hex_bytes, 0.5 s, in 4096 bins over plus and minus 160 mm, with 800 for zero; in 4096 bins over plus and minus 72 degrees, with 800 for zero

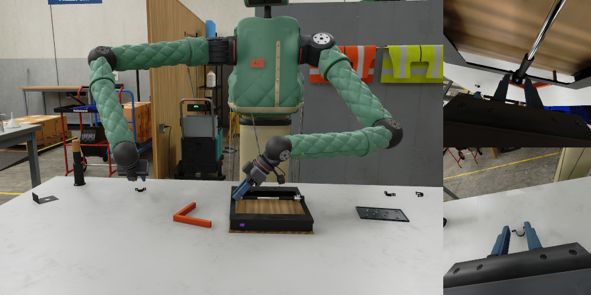R -329 416 1355, 0 64 77, 100 0 0, 31. L 51 410 1144, -64 76 3, -5 0 -100, 31. Camera 475, 0 21 98, 100 0 0

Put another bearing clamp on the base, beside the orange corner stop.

6F782392C8A180477AB8A76980B67E800800800B7F
